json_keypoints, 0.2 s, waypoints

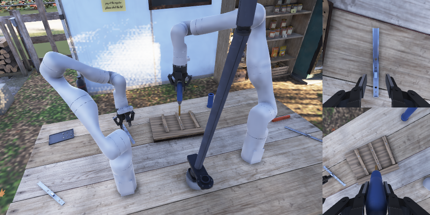R 394 -44 1058, 0 0 -100, -46 -89 0, 32. L 451 291 826, 0 0 -100, -26 97 0, 42. Camera -545 268 1596, 81 -17 -56, -24 -97 -5
{"right": {"points": [393.6, -44.3, 1178.3, 406.0, -21.2, 1058.3, 382.0, -67.3, 1058.2]}, "left": {"points": [451.1, 291.3, 946.2, 443.1, 320.8, 826.1, 458.9, 260.9, 826.3]}}

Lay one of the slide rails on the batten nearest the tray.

{"right": {"points": [386.0, -94.3, 1173.3, 396.0, -76.1, 1053.2, 376.4, -113.6, 1053.3]}, "left": {"points": [450.2, 289.0, 931.2, 442.1, 319.6, 811.4, 458.0, 259.7, 811.0]}}
